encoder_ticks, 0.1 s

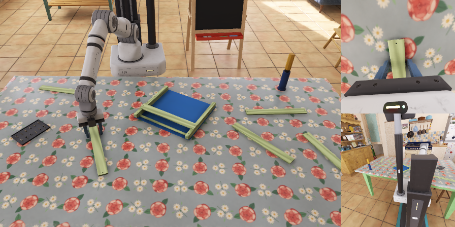R joints 16 54 71 0 55 -28, 704 -181 774, 0 -1 -100, -22 98 -1, 52. Torso joints 405. Base. Camera 1680 56 1672, -76 9 -64, 12 99 0
2226,2662,2859,2049,2672,1728,52,405,0,0,2048

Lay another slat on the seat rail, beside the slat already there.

2225,2664,2859,2049,2668,1729,52,405,0,0,2048
